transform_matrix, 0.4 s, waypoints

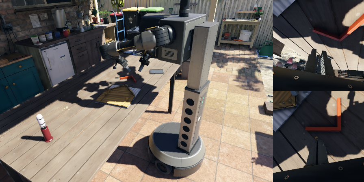R 473 -39 96, 20 50 -84, 93 -36 0, 2. L 507 81 138, -25 -53 -81, 91 -42 0, 13. Base. Camera -474 1141 767, 56 -65 -51, -78 -63 -4
right matrix: 0.302 0.933 0.197 0.473 0.786 -0.361 0.502 -0.039 0.540 0.003 -0.842 0.096; gripper: 0.002
left matrix: 0.339 0.907 -0.252 0.507 0.734 -0.422 -0.533 0.081 -0.589 -0.004 -0.808 0.138; gripper: 0.013
base: 0.000 0.000 0.000

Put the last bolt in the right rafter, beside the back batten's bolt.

right matrix: 0.272 0.908 0.319 0.487 0.588 -0.419 0.692 0.044 0.762 0.000 -0.648 0.103; gripper: 0.000
left matrix: 0.341 0.906 -0.250 0.507 0.732 -0.423 -0.534 0.081 -0.590 -0.001 -0.808 0.137
